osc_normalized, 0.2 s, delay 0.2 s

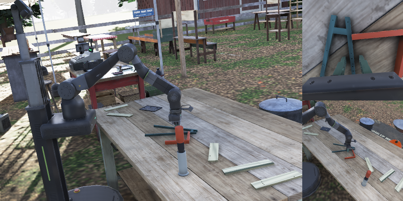R 687 -172 13, 0 0 -100, -16 -99 0, 36. Base. Camera 602 -1998 740, -3 96 -27, 99 -1 -11

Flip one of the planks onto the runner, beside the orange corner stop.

[-0.059, 0.116, 0.110, 0.004, 0.011, 0.018, 0.34, 0.000, 0.000, 0.000]
